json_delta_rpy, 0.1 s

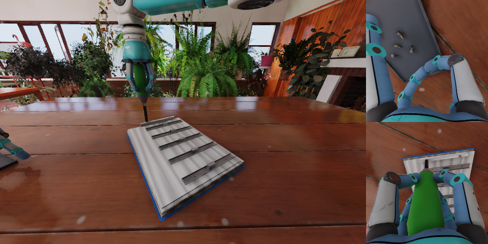R 591 -80 154, 1 -1 -100, -70 -71 0, 26, tips 0 -21 122, 20 0 122, 0 19 122, -21 0 122. L 549 290 26, 0 0 -100, 93 -38 0, 0, tips 0 5 111, 85 0 118, 0 -6 111, -85 0 118. Base. Head -24 25. Camera 162 -37 221, 83 -36 -42, -40 -92 0

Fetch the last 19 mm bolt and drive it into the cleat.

{"right": {"grip": 0.09}, "left": {"position": {"x": -0.5, "y": -0.1, "z": 0.8}, "index": {"index_x": -1.6, "index_y": 0.0, "index_z": 1.1}, "ring": {"ring_x": 1.0, "ring_y": 0.0, "ring_z": 0.3}}}
